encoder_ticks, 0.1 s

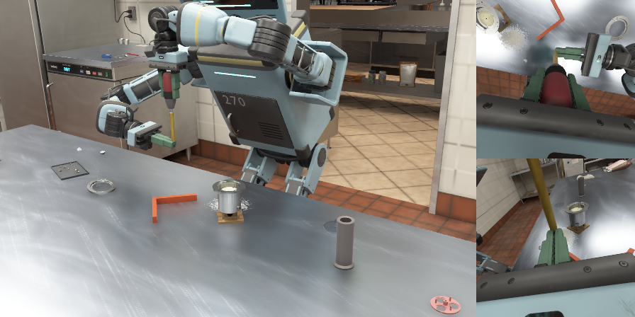R joints 86 45 -70 104 -39 46 -78, 452 -29 166, -18 97 -17, 98 18 -1, 2. L joints 143 10 -86 89 113 -98 81, 450 -18 319, 0 -1 -100, 0 -100 1, 36. Torso joints 369. Base. Camera 1447 1013 630, -74 -58 -34, -61 79 -3
3028,2559,1257,3237,1604,2576,1163,2,3678,2158,1066,3056,3333,937,2973,36,369,0,0,2048

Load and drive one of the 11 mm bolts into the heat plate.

3026,2558,1260,3237,1607,2576,1159,0,3674,2160,1065,3062,3328,941,2975,26,369,0,0,2048
